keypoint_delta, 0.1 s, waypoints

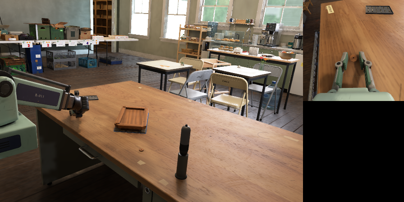R -426 560 1416, -40 52 75, 88 0 47, 32. Base. Camera 578, 2 31 95, 100 -6 0

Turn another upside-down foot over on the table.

R500499501511503504489503493 B500500500
